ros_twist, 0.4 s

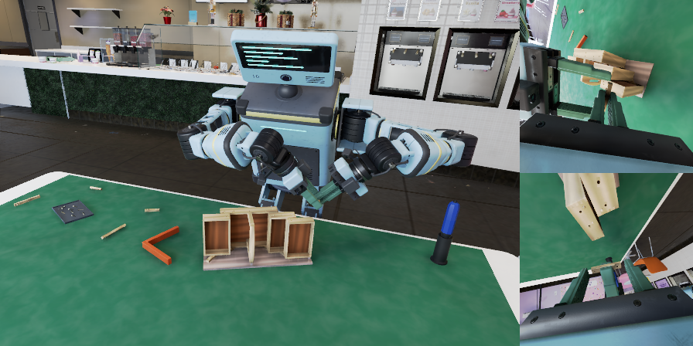R 475 174 968, -29 62 -73, -94 -32 10, 64. L 470 187 963, 16 -71 -68, -29 63 -72, 8. Base. Camera 1344 276 1386, -89 -27 -38, -30 95 3

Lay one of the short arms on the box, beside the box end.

right_twist: {linear: {x: -0.002, y: 0.007, z: -0.008}, angular: {x: 0.00, y: 0.00, z: 0.00}}
right_gripper: {position: 0.064}
left_twist: {linear: {x: 0.000, y: 0.000, z: 0.000}, angular: {x: 0.00, y: 0.00, z: 0.00}}
left_gripper: {position: 0.005}
cmd_vel: {linear: {x: 0.000, y: 0.000}, angular: {z: 0.000}}
